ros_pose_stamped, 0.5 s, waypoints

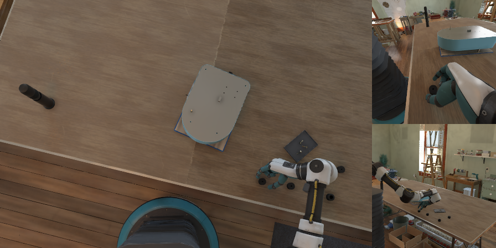R 349 -407 38, -46 46 -76, 70 71 0, 26, tips 15 18 125, 15 75 125, 6 43 74, -9 40 66, -21 39 59. Base. Camera 341 -106 1259, 19 -1 -98, -3 -100 0
pose: {position: {x: 0.3493, y: -0.4073, z: 0.0382}, orientation: {x: -0.356, y: -0.868, z: -0.131, w: 0.320}}
gripper: {position: 0.0264}
thumb: {thumb_x: 0.0148, thumb_y: 0.0180, thumb_z: 0.1247}
index: {index_x: 0.0152, index_y: 0.0752, index_z: 0.1252}
middle: {middle_x: 0.0061, middle_y: 0.0434, middle_z: 0.0739}
ring: {ring_x: -0.0095, ring_y: 0.0401, ring_z: 0.0657}
little: {little_x: -0.0213, little_y: 0.0388, little_z: 0.0593}
base: {forward: 0.0000, left: 0.0000, turn_left: 0.000}

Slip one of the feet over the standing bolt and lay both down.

pose: {position: {x: 0.3523, y: -0.4071, z: 0.0197}, orientation: {x: -0.356, y: -0.868, z: -0.131, w: 0.320}}
gripper: {position: 0.0153}
thumb: {thumb_x: 0.0153, thumb_y: 0.0267, thumb_z: 0.1236}
index: {index_x: 0.0157, index_y: 0.0689, index_z: 0.1247}
middle: {middle_x: 0.0061, middle_y: 0.0434, middle_z: 0.0709}
ring: {ring_x: -0.0096, ring_y: 0.0401, ring_z: 0.0627}
little: {little_x: -0.0203, little_y: 0.0388, little_z: 0.0567}
base: {forward: 0.0001, left: -0.0001, turn_left: 0.000}
